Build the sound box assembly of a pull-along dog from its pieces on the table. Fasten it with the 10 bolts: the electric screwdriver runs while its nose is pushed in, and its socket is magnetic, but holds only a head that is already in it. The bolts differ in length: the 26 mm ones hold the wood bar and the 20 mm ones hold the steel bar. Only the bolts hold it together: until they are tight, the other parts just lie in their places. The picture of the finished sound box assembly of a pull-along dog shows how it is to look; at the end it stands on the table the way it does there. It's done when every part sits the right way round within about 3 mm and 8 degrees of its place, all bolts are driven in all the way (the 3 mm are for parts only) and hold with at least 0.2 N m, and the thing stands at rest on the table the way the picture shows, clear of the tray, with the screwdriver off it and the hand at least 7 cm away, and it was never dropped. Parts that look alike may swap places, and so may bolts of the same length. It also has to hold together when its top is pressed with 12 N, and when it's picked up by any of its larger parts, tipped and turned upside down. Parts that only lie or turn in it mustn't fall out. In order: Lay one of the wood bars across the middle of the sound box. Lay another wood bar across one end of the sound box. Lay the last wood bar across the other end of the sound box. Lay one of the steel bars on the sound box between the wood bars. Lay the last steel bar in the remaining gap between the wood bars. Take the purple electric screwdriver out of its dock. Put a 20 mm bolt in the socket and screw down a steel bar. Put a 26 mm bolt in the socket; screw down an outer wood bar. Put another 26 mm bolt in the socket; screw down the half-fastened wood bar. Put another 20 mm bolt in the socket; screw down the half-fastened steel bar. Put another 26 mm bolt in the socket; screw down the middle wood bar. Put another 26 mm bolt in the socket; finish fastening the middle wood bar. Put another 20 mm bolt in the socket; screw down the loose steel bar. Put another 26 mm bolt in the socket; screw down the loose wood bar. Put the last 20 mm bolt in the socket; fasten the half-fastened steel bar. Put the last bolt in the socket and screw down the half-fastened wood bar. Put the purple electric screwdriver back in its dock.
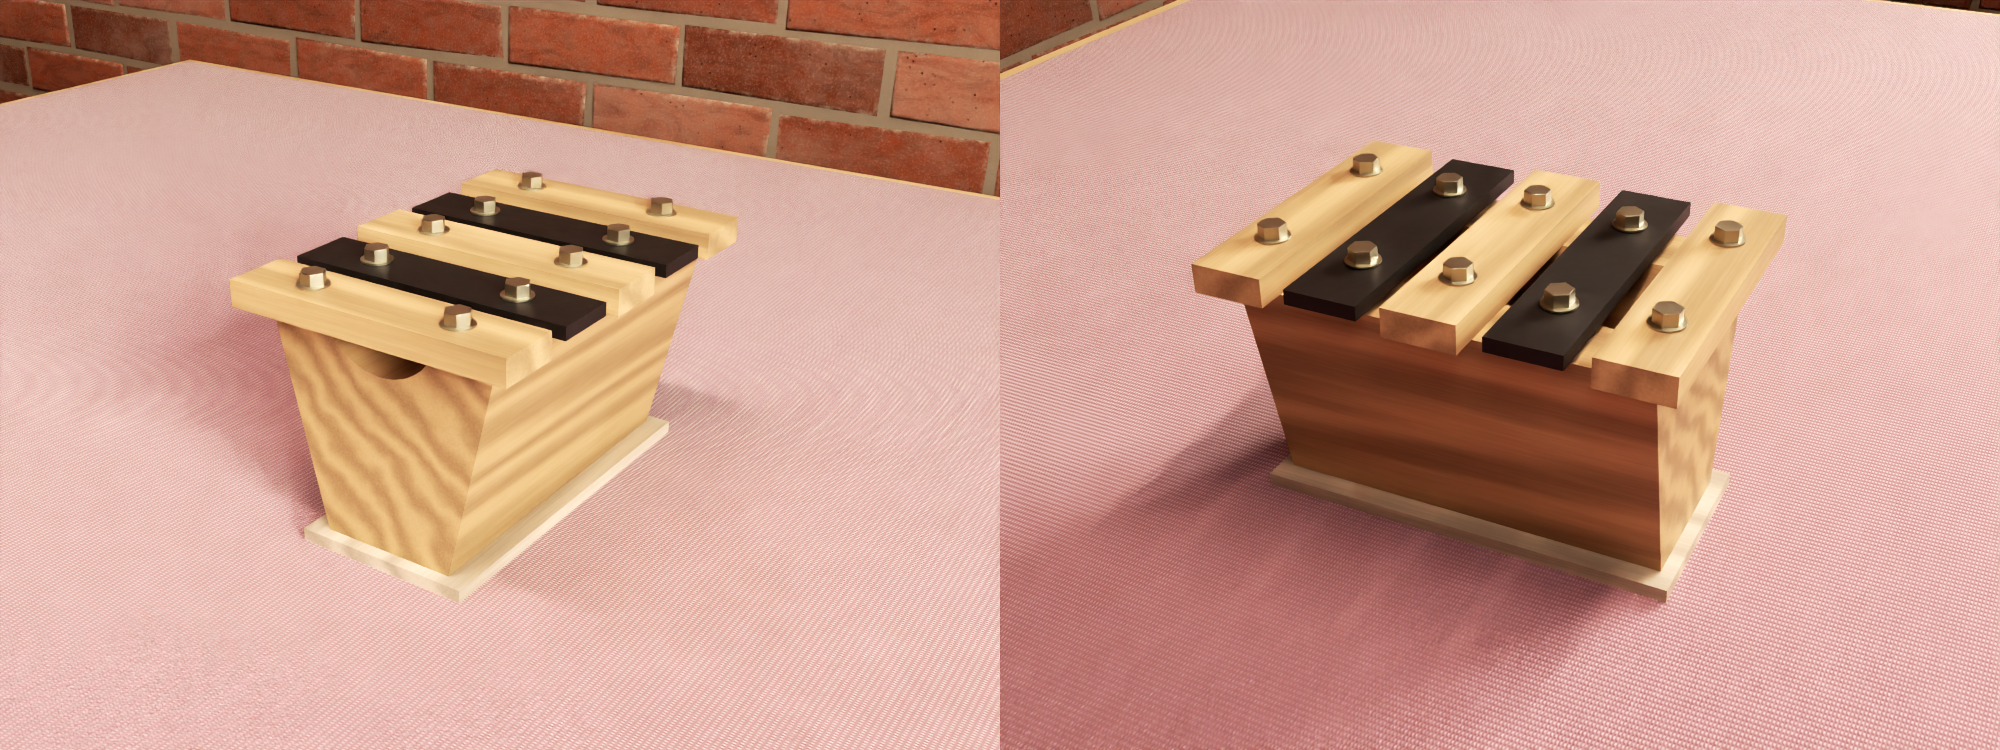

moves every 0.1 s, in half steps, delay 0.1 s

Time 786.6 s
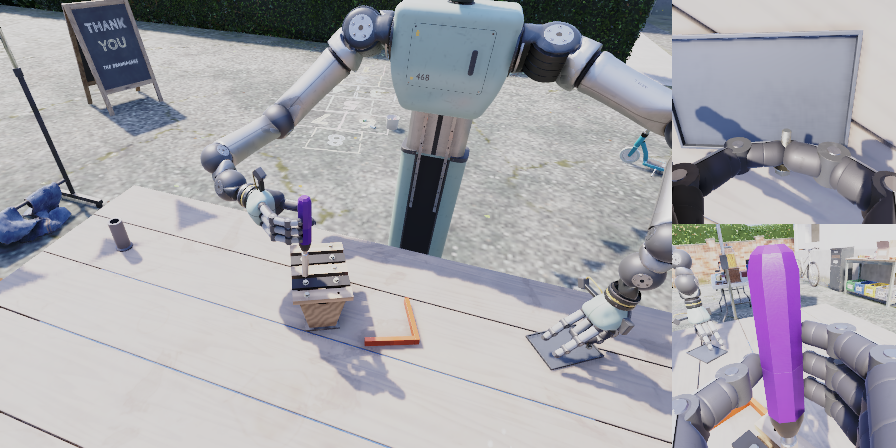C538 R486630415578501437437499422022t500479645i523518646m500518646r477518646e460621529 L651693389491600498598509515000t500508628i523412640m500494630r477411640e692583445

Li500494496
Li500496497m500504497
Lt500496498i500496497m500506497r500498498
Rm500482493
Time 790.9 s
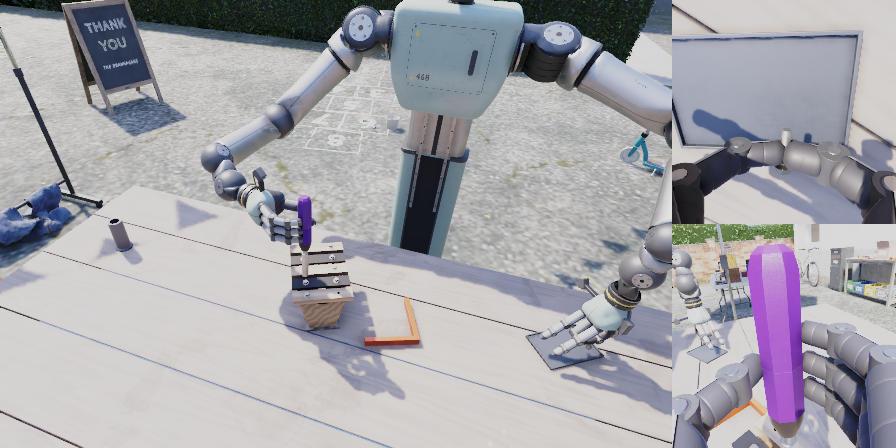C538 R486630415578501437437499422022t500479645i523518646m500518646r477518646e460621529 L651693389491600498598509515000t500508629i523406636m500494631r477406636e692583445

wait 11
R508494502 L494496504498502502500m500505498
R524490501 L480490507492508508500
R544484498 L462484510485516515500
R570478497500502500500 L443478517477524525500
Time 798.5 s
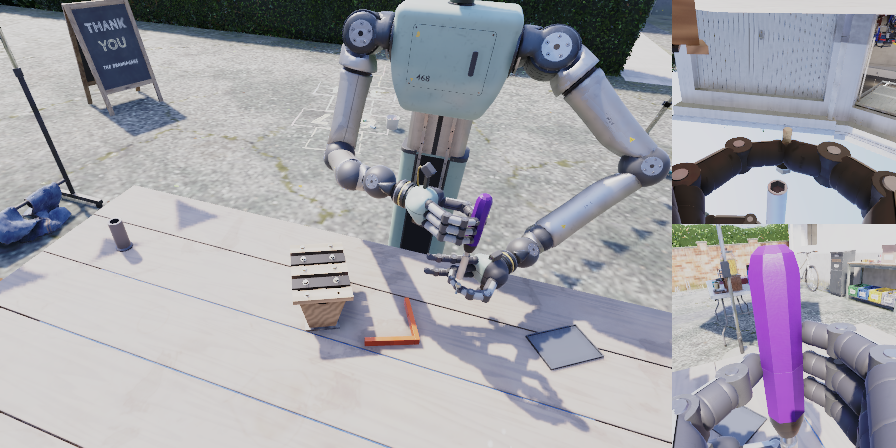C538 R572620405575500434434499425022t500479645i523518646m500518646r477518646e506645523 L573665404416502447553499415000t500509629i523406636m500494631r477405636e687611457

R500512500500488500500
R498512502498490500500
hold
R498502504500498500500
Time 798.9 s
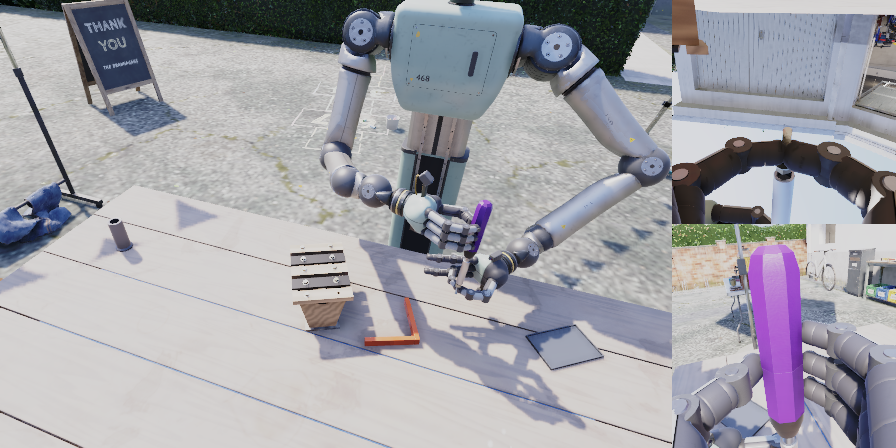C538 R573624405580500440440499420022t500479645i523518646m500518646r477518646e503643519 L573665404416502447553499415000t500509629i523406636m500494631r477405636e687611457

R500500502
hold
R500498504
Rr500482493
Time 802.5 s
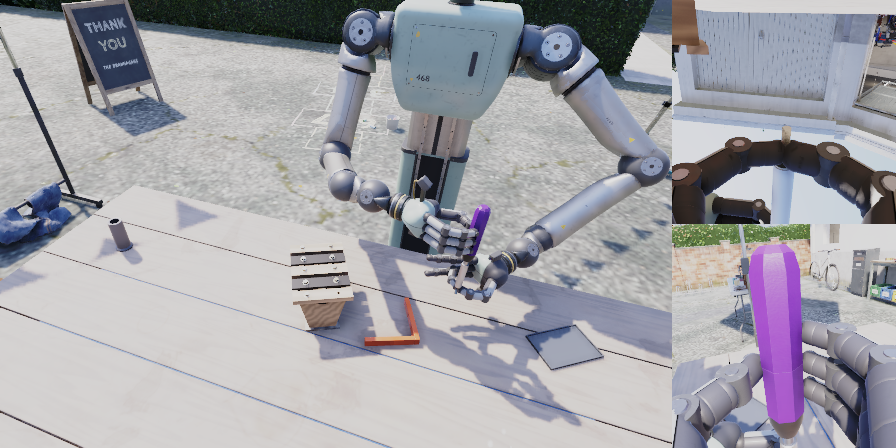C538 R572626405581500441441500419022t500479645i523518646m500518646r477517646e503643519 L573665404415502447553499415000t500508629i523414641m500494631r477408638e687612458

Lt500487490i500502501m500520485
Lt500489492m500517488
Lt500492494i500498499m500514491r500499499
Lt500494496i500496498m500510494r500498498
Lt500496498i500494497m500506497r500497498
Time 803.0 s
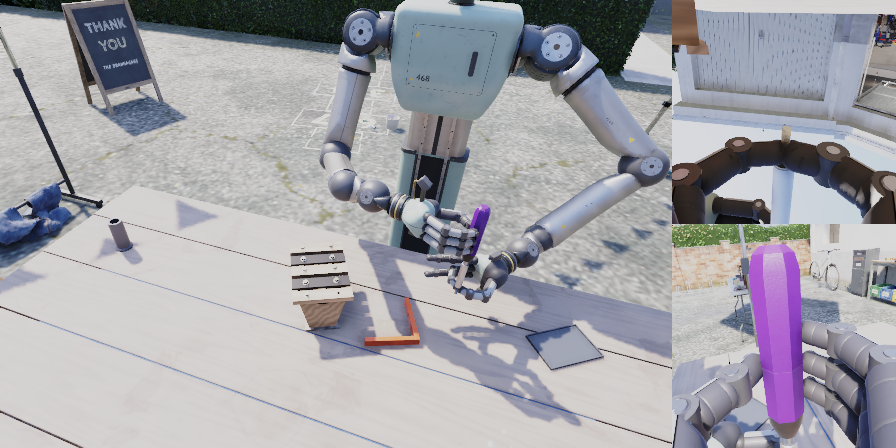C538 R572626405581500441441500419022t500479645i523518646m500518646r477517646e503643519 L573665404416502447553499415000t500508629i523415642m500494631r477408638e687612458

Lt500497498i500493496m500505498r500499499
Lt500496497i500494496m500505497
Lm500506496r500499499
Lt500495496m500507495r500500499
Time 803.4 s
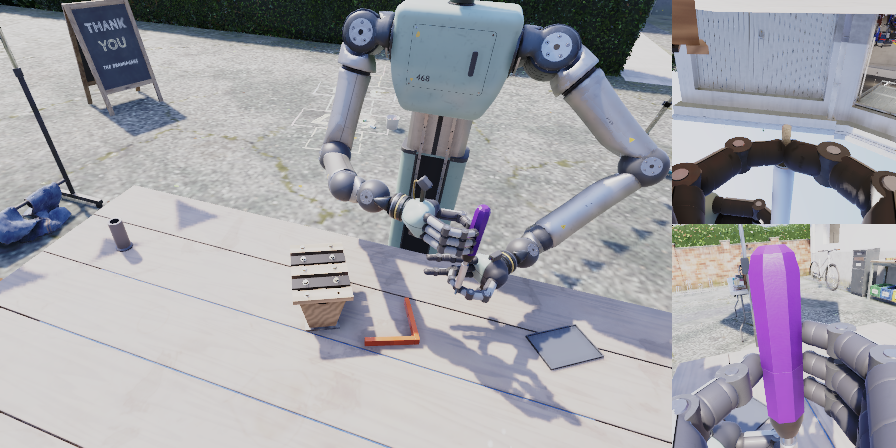C538 R572626405581500441441499419022t500479645i523518646m500518646r477518646e503643519 L573665404416502447553499415000t500508629i523408637m500494631r477406636e687612458

Lm500508495
Lt500494496m500509495r500501501
Li500501500m500510494
Lt500493495i500501501m500510493r500501501
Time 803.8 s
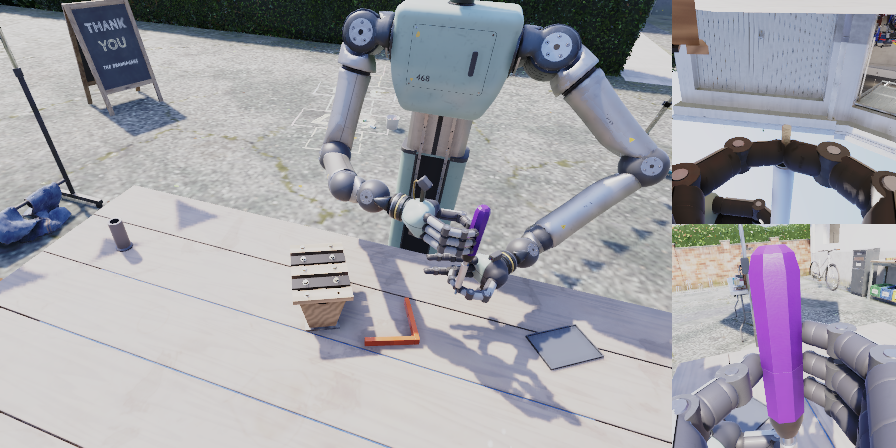C538 R572626405581500441441499419022t500479645i523518646m500518646r477518646e503643519 L573665404416502447553499415000t500508629i523406636m500494631r477406636e687612458

Li500501501m500511493r500502501
Lt500492494i500502501m500512492r500502501
Li500501500r500502501
Lt500491494i500501501m500513491
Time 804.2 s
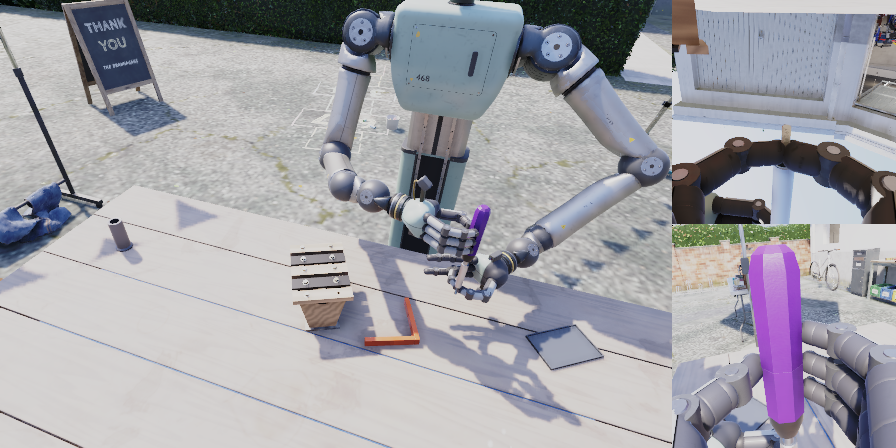C538 R572626405581500441441499419022t500479645i523518646m500518646r477517646e503643519 L573665404416502447553499415000t500508629i523409638m500494631r477408637e687612458

Rr500483493 Li500501501m500514491
Lt500491493i500502502m500515490r500501501
Lt500490493i500501501m500516489r500502501
Lr500502502
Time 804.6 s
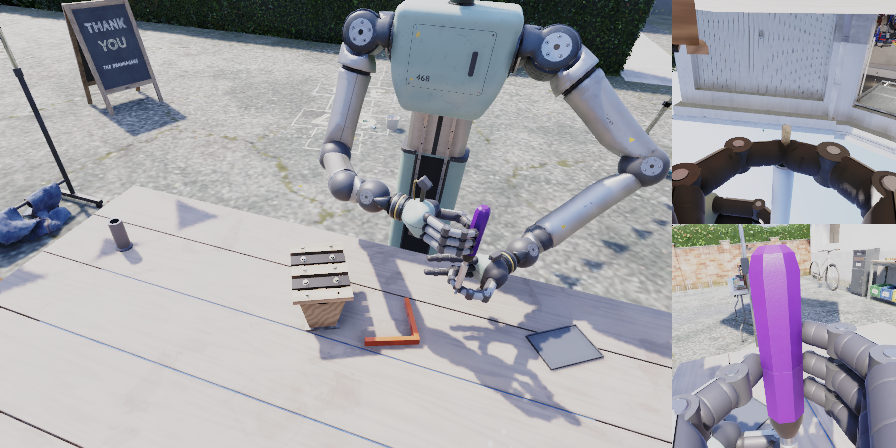C538 R572626405581500441441500419022t500479645i523518646m500518646r477518646e503643519 L573665404416502447553499415000t500508629i523409639m500494631r477410638e687612458

Lt500489492i500498498m500517488r500502501
Li500497498m500518487r500502501
Li500499499r500502501
Lt500488491i500502501m500519486r500501501
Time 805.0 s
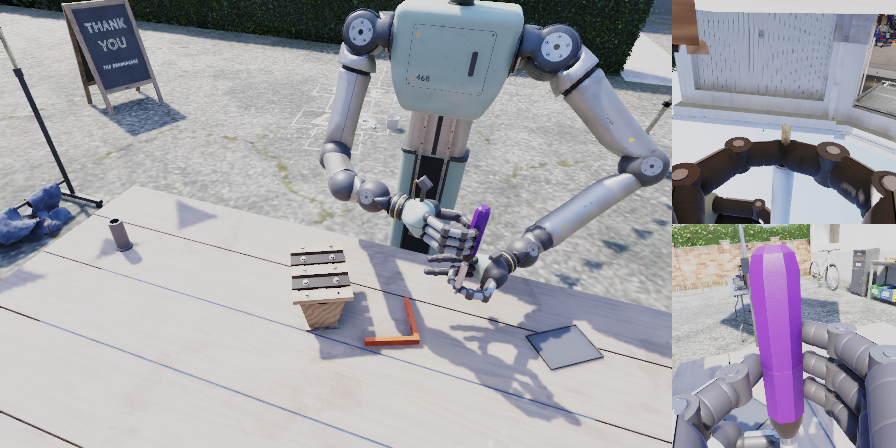C538 R572626405581500441441500419022t500479645i523518646m500518646r477518646e503643519 L573665404416502447553499415000t500508629i523408638m500494631r477413640e687612458

Lt500491494i500501501m500514491
Lt500497499i500499499m500505498
Lt500501500i500498499m500499500r500500499
hold
Lt500501500r500499499
Lt500501500m500499500
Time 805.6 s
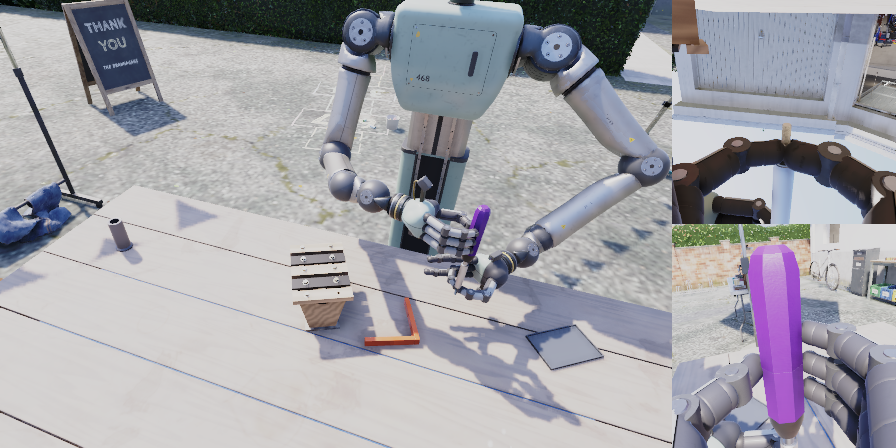C538 R572626405581500441441499419022t500479645i523518646m500518646r477518646e503643519 L573665404416502447553499415000t500509629i523408638m500493631r477413640e687611458

Lt500504500m500496500
Lt500508500i500496497m500492500r500495497
Lt500508500i500495496m500492500r500491494
Lt500505500r500489492
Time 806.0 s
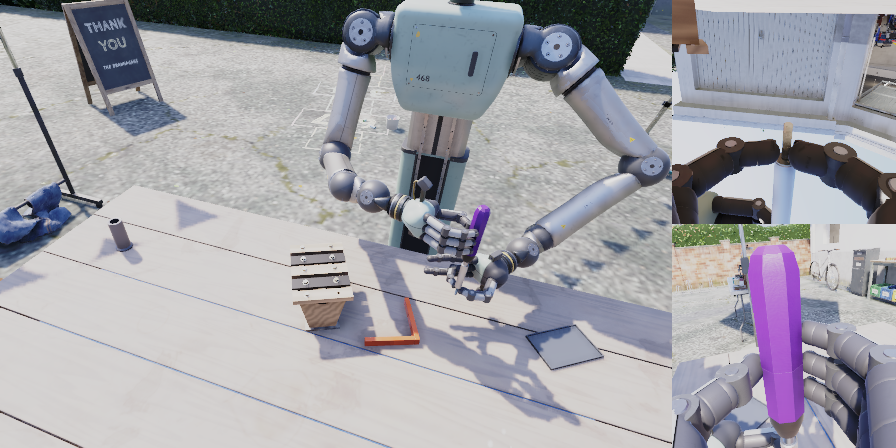C538 R572626405581500441441499419022t500479645i523518646m500518646r477518646e503643519 L573665404416502447553499415008t500514629i523405636m500488631r477410638e687611457

Li500496496r500492494
Li500494494r500494495
Li500493494r500496497
Li500494495r500497498
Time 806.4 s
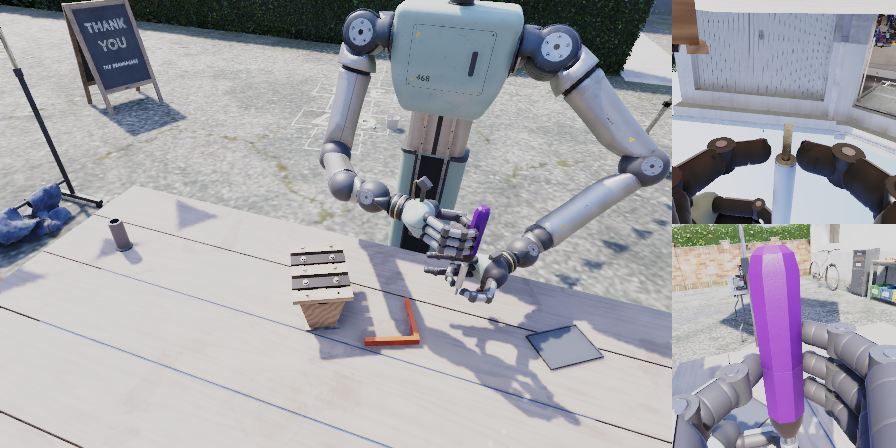C538 R572626405581500441441499419022t500479645i523518646m500518646r477518646e503643519 L573665404416502447553499415015t500517629i523403634m500484631r477400631e687611457

Li500497497
L500500504i500498498
L504498504
L510498508
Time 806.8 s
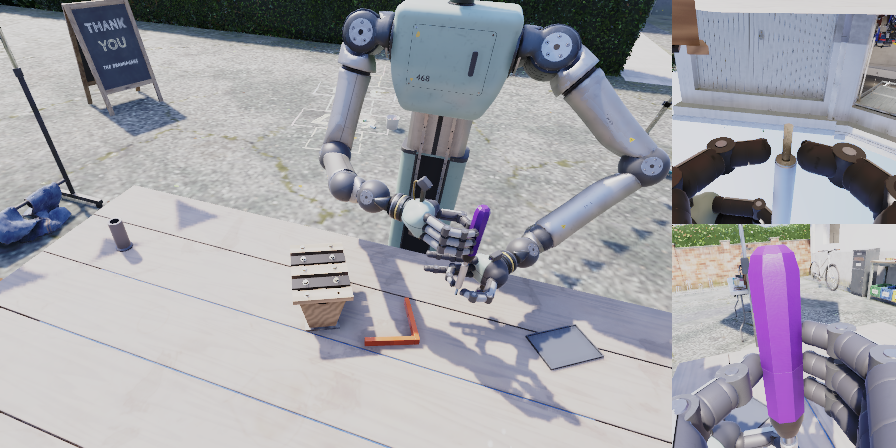C538 R572626405581500441441499419022t500479645i523518646m500518646r477518646e503643519 L573665404415502447553499415016t500517629i523399630m500484631r477397629e687611458

R496498504 L520494511
R486498505 L527484513
R472496505500502500500 L534470511
R448494506 L542450506
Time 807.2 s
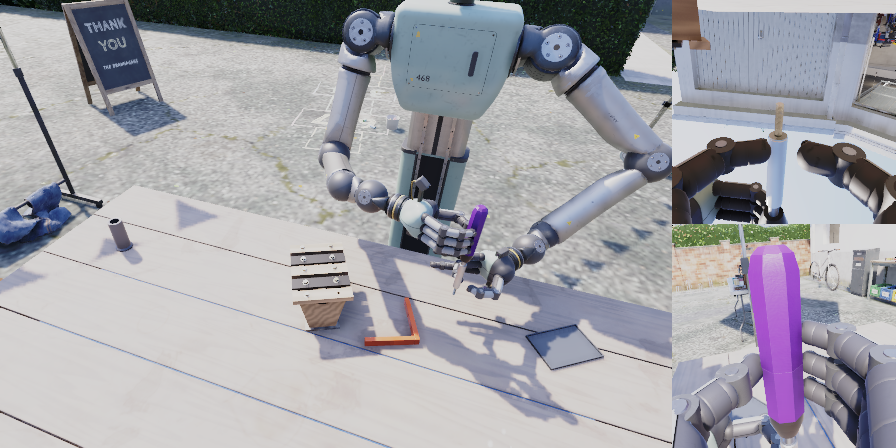C538 R571626405581500441441499419022t500479645i523518646m500518646r477518646e502643519 L578663406416502446554499416016t500517629i523398630m500484631r477398629e690609459

R426494505 L546432498e542438504
R404492504498502500500 L546416490
R392492503 L545412486
R388494507500502500500 L540424490
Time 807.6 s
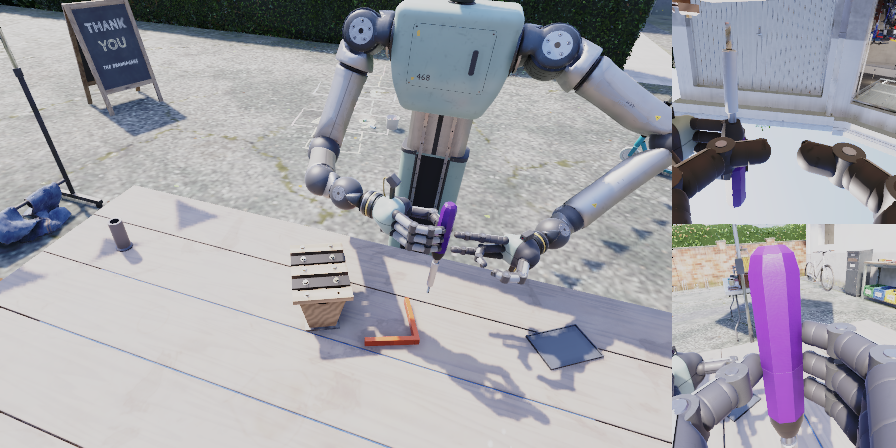C538 R553625405580500440440499420022t500479645i523518646m500518646r477518646e494641521 L589648404416503446554499416016t500517629i523398630m500484631r477398629e700596461

R392494507500502500500 L530440491
R396496507500502498500 L518462497
R398494505500502498500 L508478498
R394492503498504500500t500531484 L502490500
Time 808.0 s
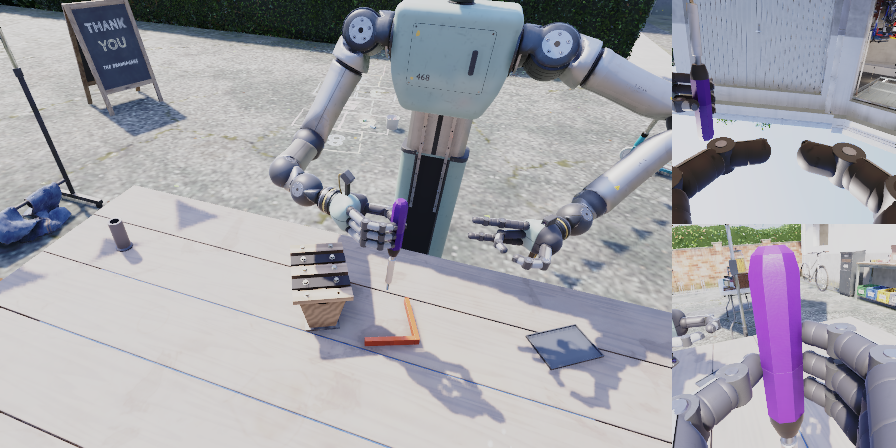C538 R530625406579499439439500421022t500479645i523518646m500518646r477518646e483637524 L594637403416502447553499416016t500517629i523398630m500484631r477398629e706585464

R398492503
R414496506500502500500
R432498507
R458506506
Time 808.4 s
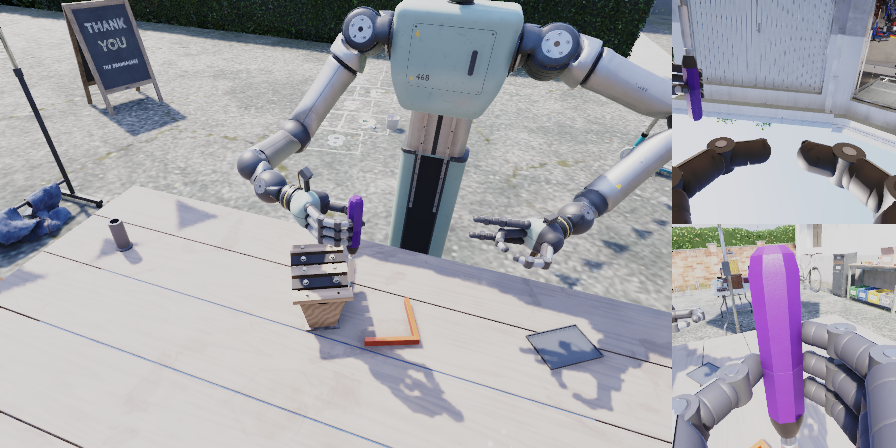C538 R509624407578499437437499422022t500479645i523518646m500518646r477518646e473631525 L594636402416502447553499415016t500517629i523398630m500484631r477398629e707584464

R478510503
R492508502
R496502502
hold
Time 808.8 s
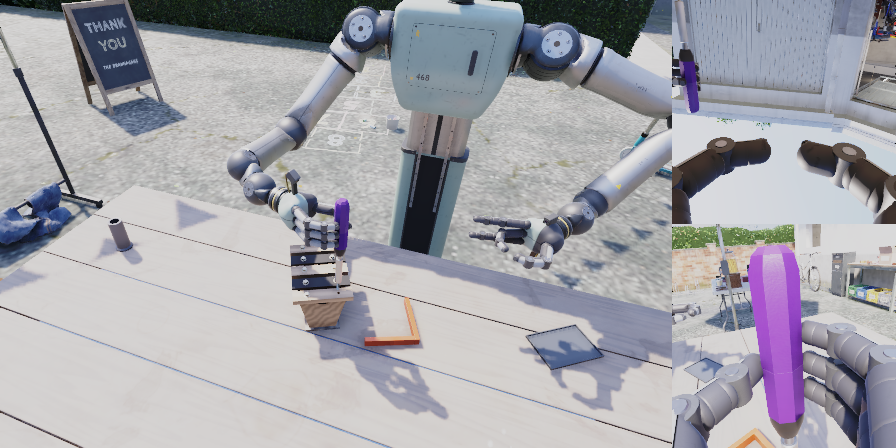C538 R504626407578499437437499422022t500479645i523518646m500518646r477518646e470628524 L595636402416502447553499415016t500517629i523398630m500484631r477398629e707584464

hold
hold
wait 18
R502502502
R504510502
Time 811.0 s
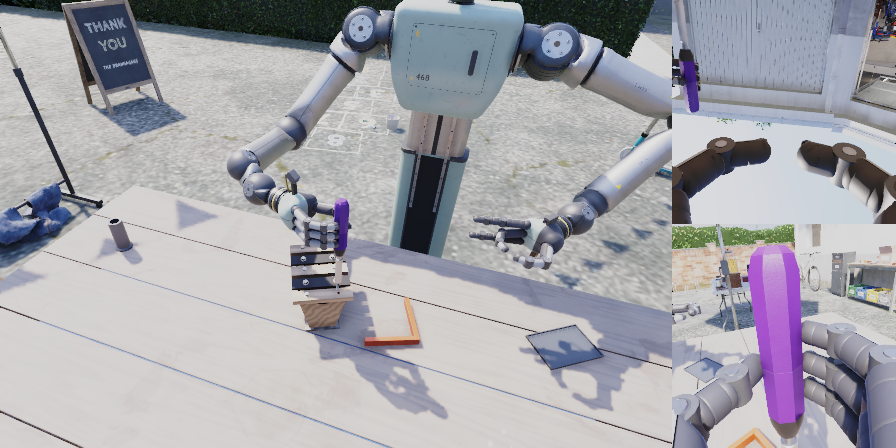C538 R504626407578499437437499422022t500479645i523518646m500518646r477518646e470628524 L595636402416502447553499415016t500517629i523398630m500484631r477398629e707584464

R504516502
R502516502
R502514502
R502518502
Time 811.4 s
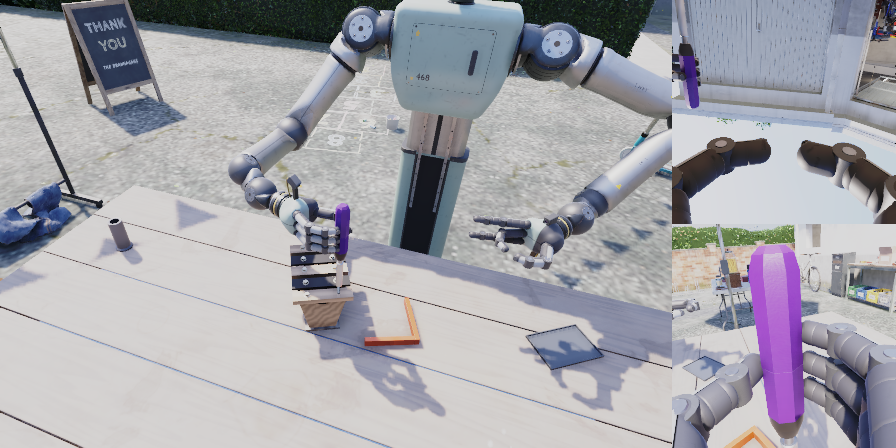C538 R505629407578499437437499422022t500479645i523518646m500518646r477518646e470629524 L595636402416502447553499415016t500517629i523398630m500484631r477398629e707584464

R500516502
R500514502
R500508502
R500502502
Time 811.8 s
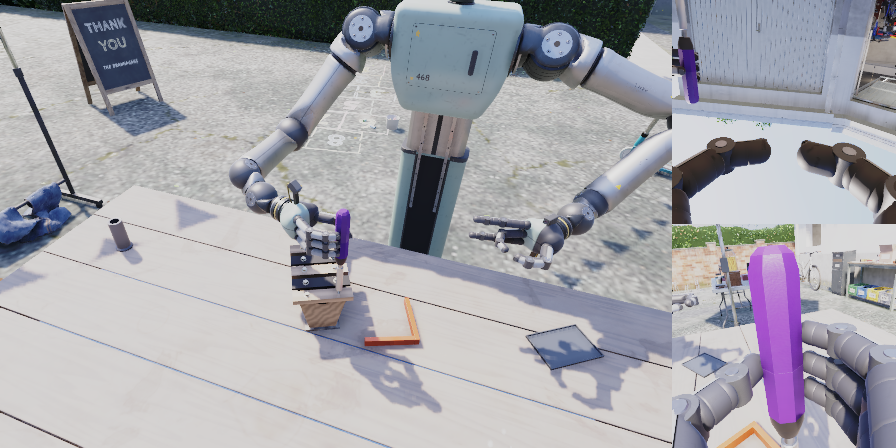C538 R505632407578499437437499422022t500479645i523518646m500518646r477518646e470629524 L594637402415502447553499415016t500517629i523398630m500484631r477398629e707584464

R500506504
R502510504
R500512504
R500514504
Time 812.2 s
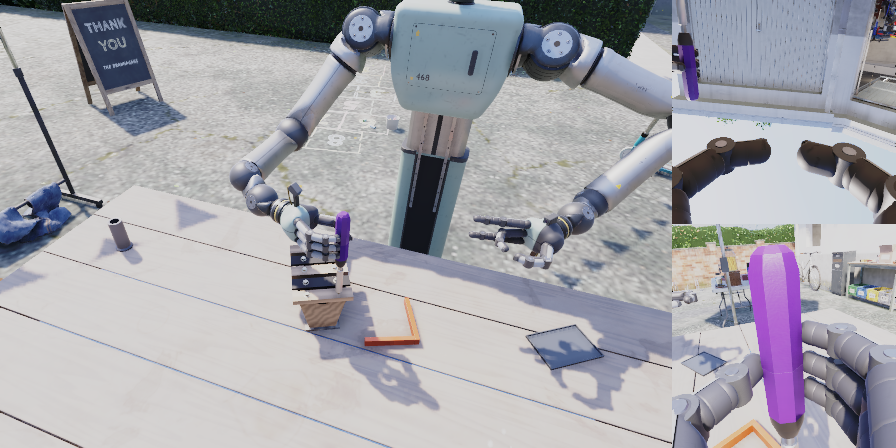C538 R505634407578499437437499422022t500479645i523518646m500518646r477518646e471629524 L595636403416502447553499415016t500517629i523398630m500484631r477398629e707584464

R498514504
R498510502
hold
R500510502
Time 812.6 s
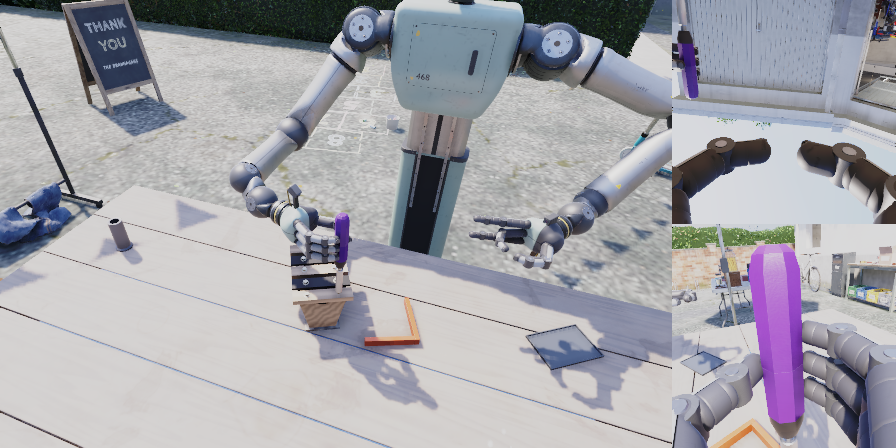C538 R505635407578498437437498422022t500479645i523518646m500518646r477518646e471629524 L595636403416502447553499415016t500517629i523398630m500484631r477398629e707584464

R502510502
L500498502
R502510504
R500510504
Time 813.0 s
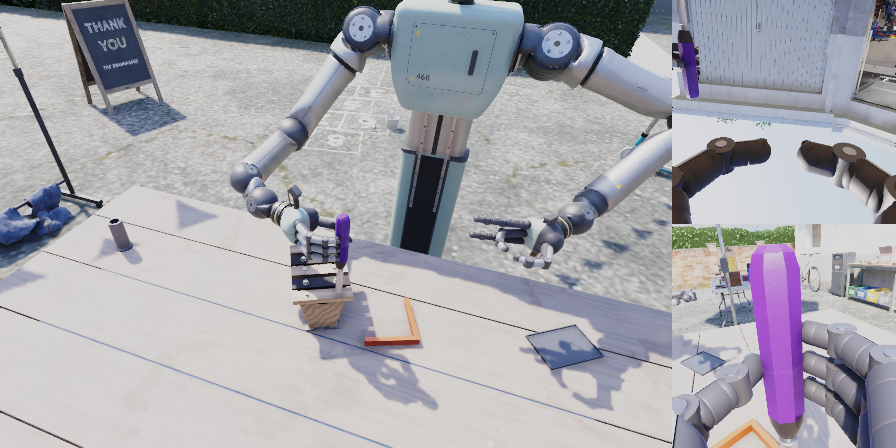C538 R505635406578498437437499422022t500479645i523518646m500518646r477518646e471629524 L595636403416502447553499415016t500517629i523398630m500484631r477398629e707584464

hold
hold
R500510504
hold
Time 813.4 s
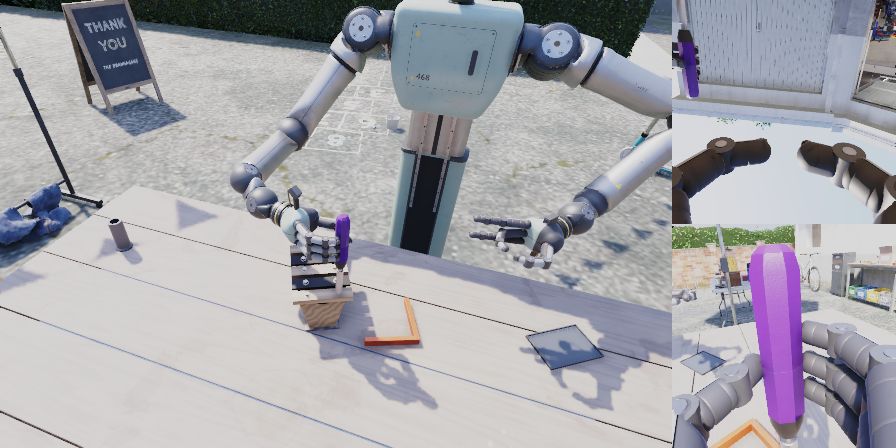C538 R505635407578498437437499422022t500479645i523518646m500518646r477518646e471629524 L595636403415502447553499415016t500517629i523398630m500484631r477398629e707584464

R500510504
R500510504502500502500
hold
R500510504
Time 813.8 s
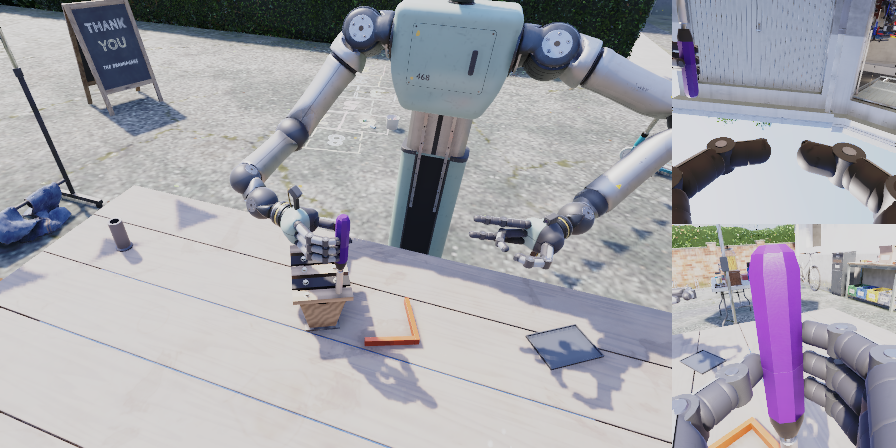C538 R505635407578499437437498422022t500479645i523518646m500518646r477518646e471629524 L595636403416502447553499415016t500517629i523398630m500484631r477398629e707584464

R500510504504500502500
hold
R498510504
hold
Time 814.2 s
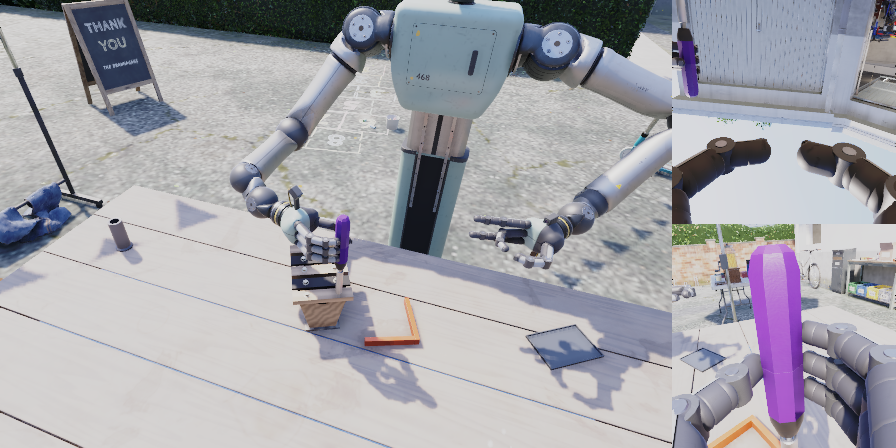C538 R505636407578500437437498422022t500479645i523518646m500518646r477518646e471629524 L595636403416502447553499415016t500517629i523398630m500484631r477398629e707584464

R500510502
hold
R500510504
hold
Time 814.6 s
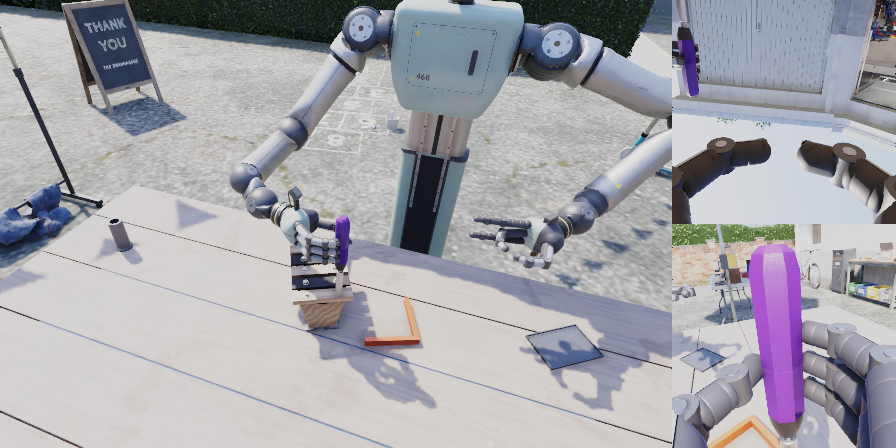C538 R505636406578500437437499422022t500479645i523518646m500518646r477518646e471629523 L595636403416502447553499415016t500517629i523398630m500484631r477398629e707584464

hold
Rt500531485i500482493m500481492
Rt500528487i500479491m500478490r500479491
Rm500479491r500480492
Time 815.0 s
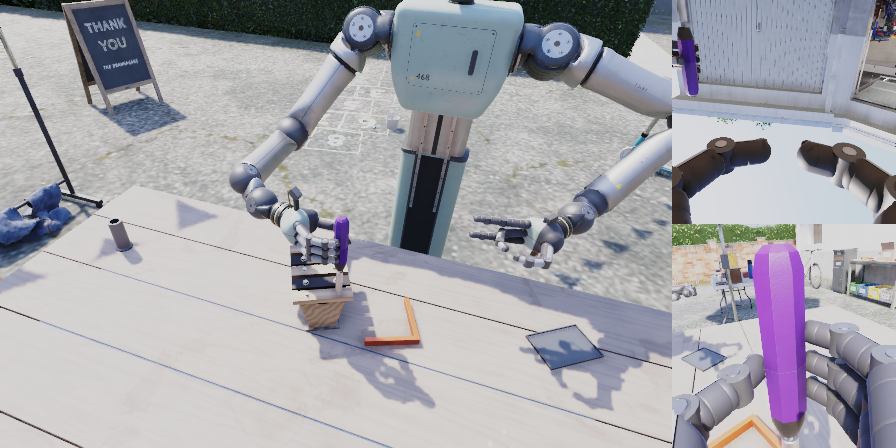C538 R505636407578500437437499422022t500480644i523520646m500519647r477519647e470629523 L595636403416502447553499415016t500517629i523398630m500484631r477398629e707584464

Ri500481493r500481493
Rt500530485m500481492r500482493e510508496
hold
hold
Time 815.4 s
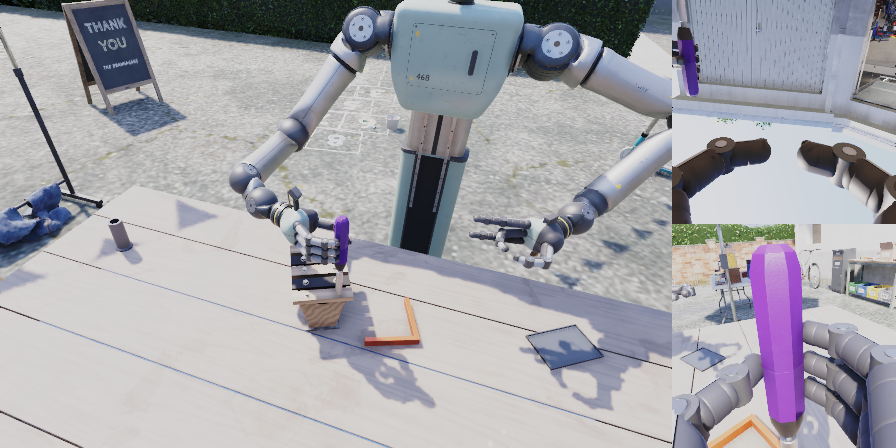C538 R505636407578500437437499422022t500479644i523519646m500518646r477518646e471629523 L595636403415502447553499415016t500517629i523398630m500484631r477398629e707584464

hold
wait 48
R500506504
R500502504
R500494506
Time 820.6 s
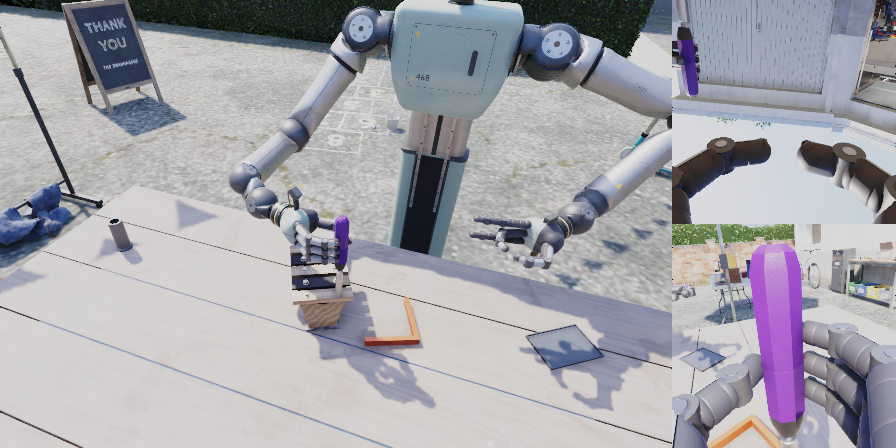C538 R505636407578500437437499422022t500479644i523519646m500518646r477518646e472630523 L595636403416502447553499415016t500517629i523398630m500484631r477398629e707584464

R500486506
R500474504
R500456502
R500442504
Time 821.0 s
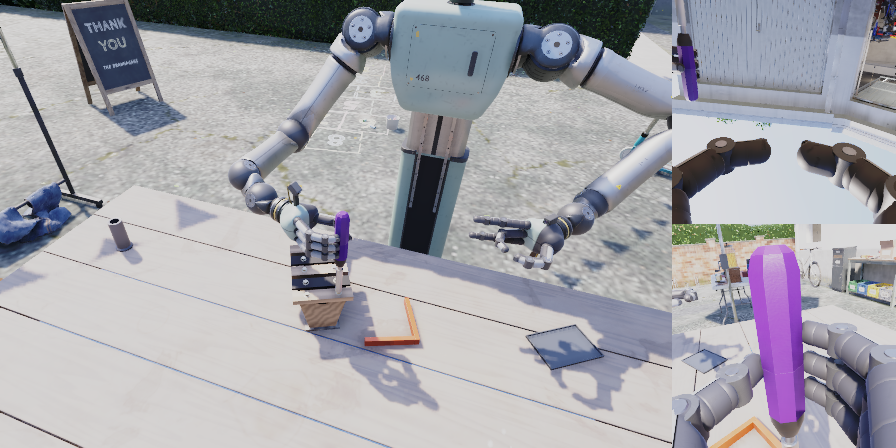C538 R505632407578501437437499422022t500479644i523518646m500518646r477518646e471630524 L595636402415502447553499415016t500517629i523398630m500484631r477398629e707584464

R500436504
R500438500
R500448500
R500464502
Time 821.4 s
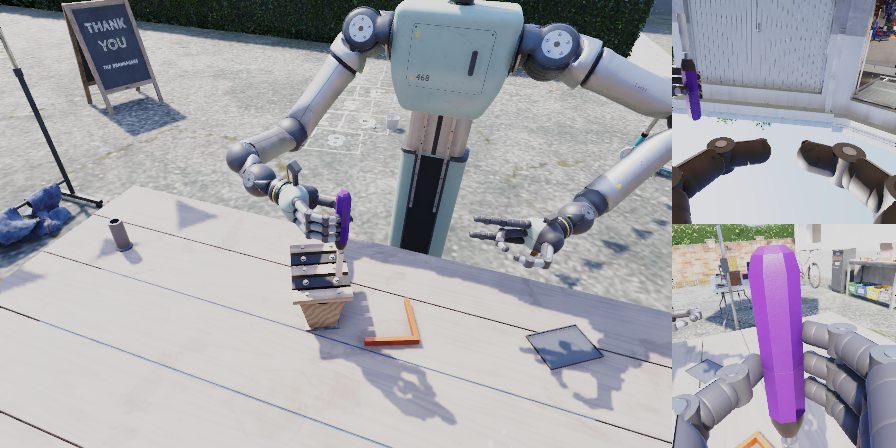C538 R505620407578501437437499422022t500479644i523518646m500518646r477518646e470629523 L595636403416502447553499415016t500517629i523398630m500484631r477398629e707584464

R500480504
R500492504
hold
hold
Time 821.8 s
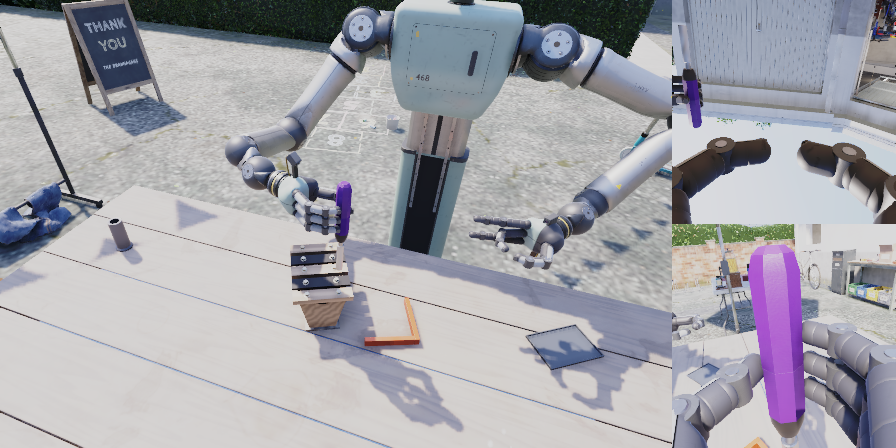C538 R505616407578501437437499422022t500479644i523518646m500518646r477518646e470628523 L595636402415502447553499415016t500517629i523398630m500484631r477398629e707584464

hold
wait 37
B500496500
B500486500
R498496504r500481492 B500472500
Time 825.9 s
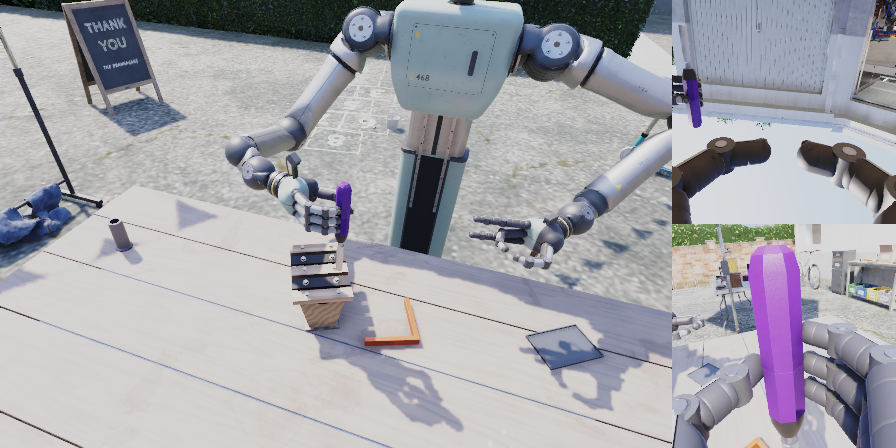C538 R505616407578501437437499422022t500479644i523518646m500518646r477518646e469628523 L594636402415502447553499415016t500517629i523398630m500484631r477398629e706584464

B500460500
B500450500
Rt500530486r500482493 B501443500
B501438500
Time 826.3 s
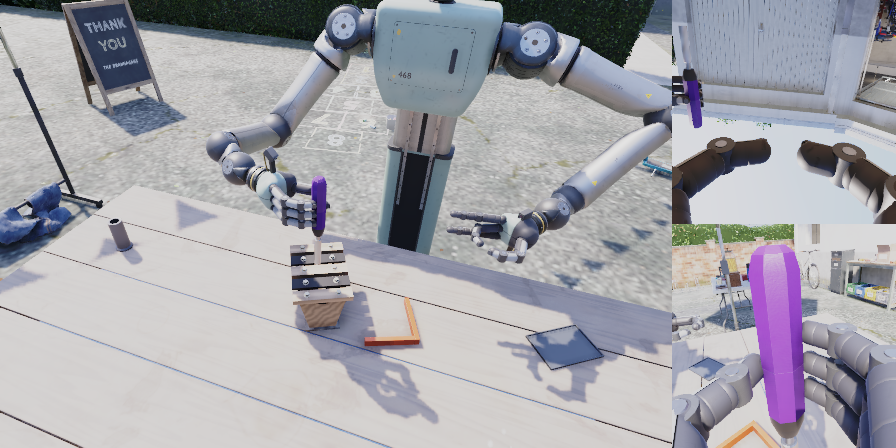C538 R490616412578501437437499422022t500479644i523518646m500518646r477518646e454628528 L579636408415502447553499415016t500517629i523398630m500484631r477398629e691584469

B500437500
B500439500
B500444500
B500449500
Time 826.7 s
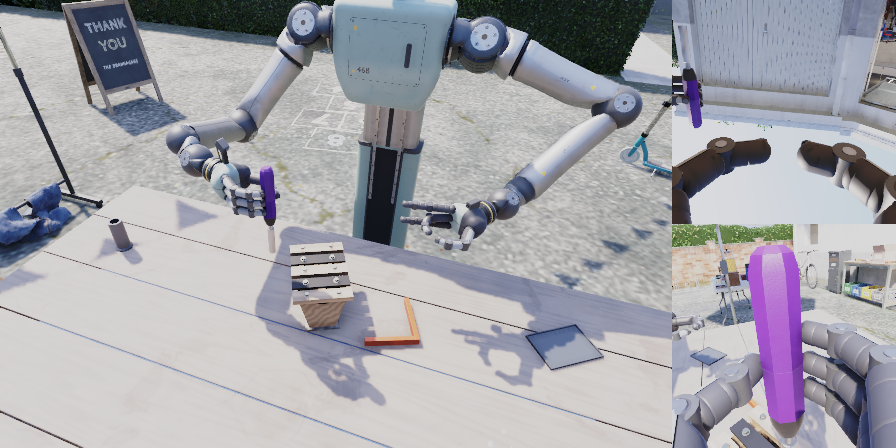C538 R464616421578501437437499422022t500479645i523518646m500518646r477518646e429628536 L553636416416502447553499415016t500517629i523398630m500484631r477398629e666584478

B500459500
L506500500500500502500 B501470499
B501482500
hold
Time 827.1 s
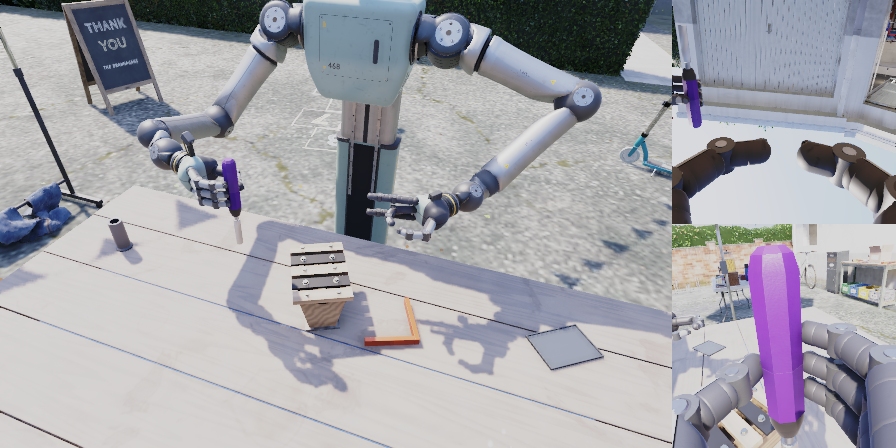C538 R445616427578500437437499422022t500479645i523518646m500518646r477518646e411628542 L535636423416502447553499416016t500517629i523398630m500484631r477398629e648584484

Rt500531485
hold
hold
L494496504
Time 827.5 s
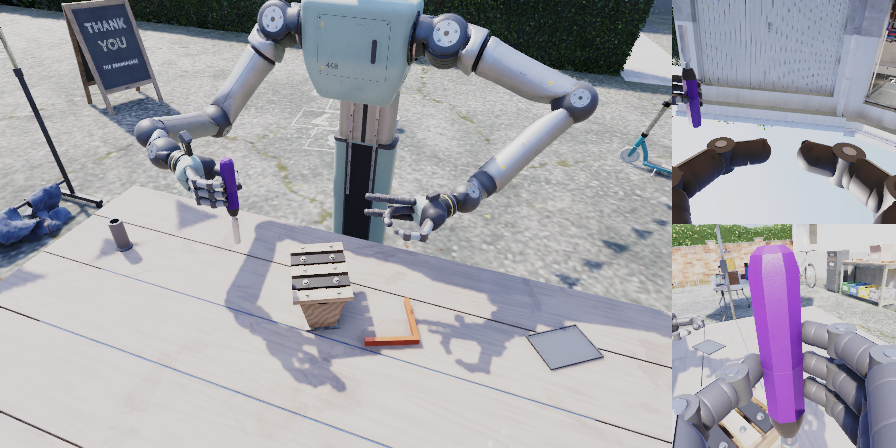C538 R446616427578501437437499422022t500479645i523518646m500518646r477518646e410628543 L535637422416502446554500416016t500517629i523398630m500484631r477398629e647584484

hold
hold
hold
hold
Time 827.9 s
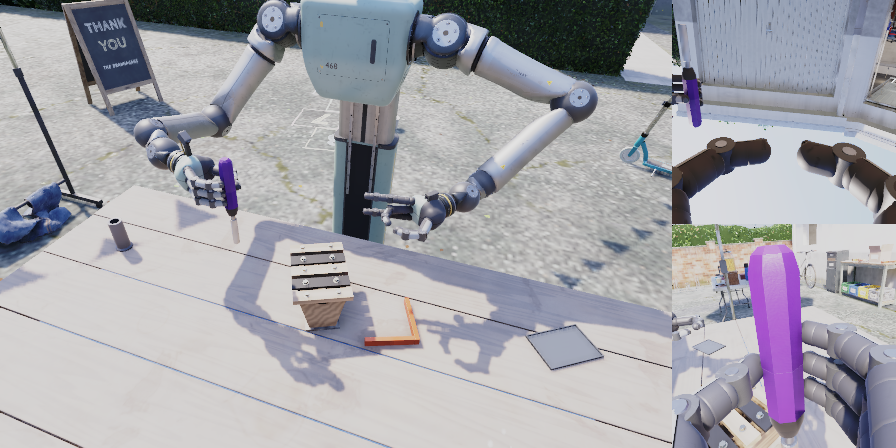C538 R445616427578501437437499422022t500479645i523518646m500518646r477518646e410628543 L534636423416502447553500415016t500517629i523398630m500484631r477398629e647584484

hold
hold
hold
hold
hold
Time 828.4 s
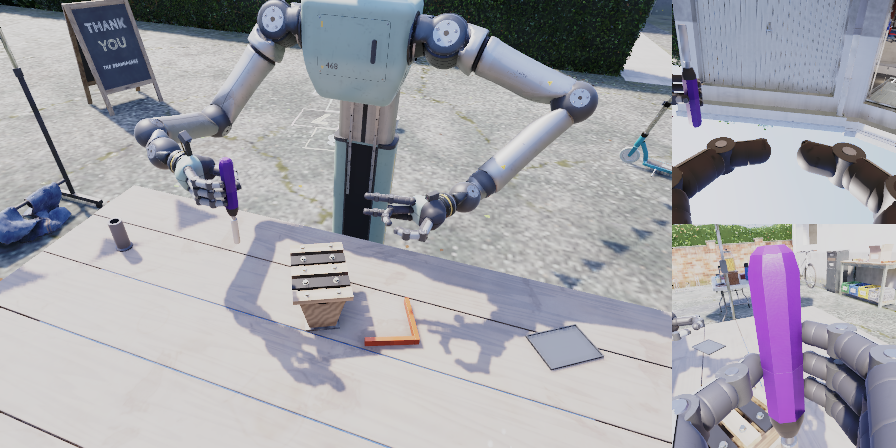C538 R445616427578501437437499422022t500479645i523518646m500518646r477518646e410628543 L535636423416502447553500416016t500517629i523398630m500484631r477398629e647584484

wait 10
R492496508500502500500
R475496515500506500500
R453496528500510500500
R432494539498514500500
R418494546498518500500
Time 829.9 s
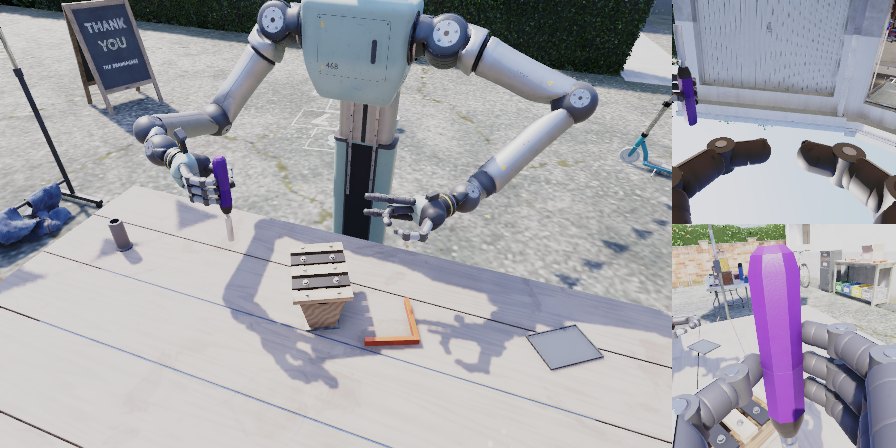C538 R440616430575501434434499425022t500479645i523518646m500518646r477518646e409628547 L535636422416502447553500415016t500517629i523398630m500484631r477398629e647584484

R414496554500520500500
R415498556500522500500
R415500556500522498500
R413500556498522498500
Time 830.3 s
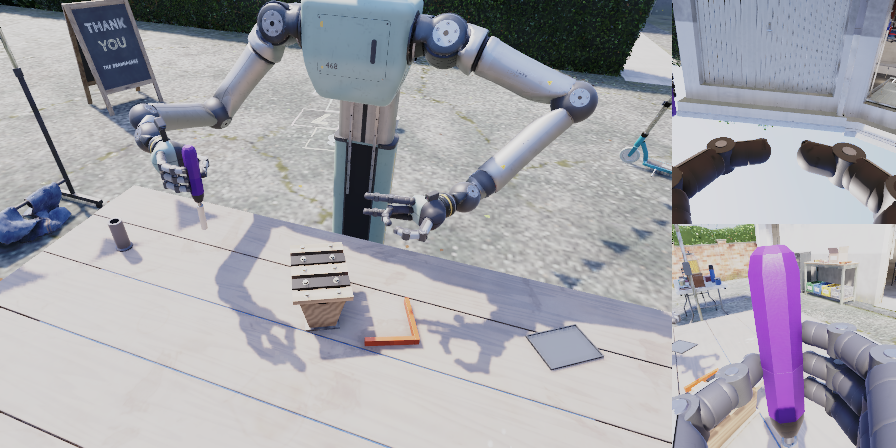C538 R421616440564501423423499436022t500479645i523518646m500518646r477518646e407629562 L534636423415502447553500415016t500517629i523398630m500484631r477398629e647584484

R412498554498520500500
R410496552500520500500
R408492552500522500500m500482493
R410494552500522500500
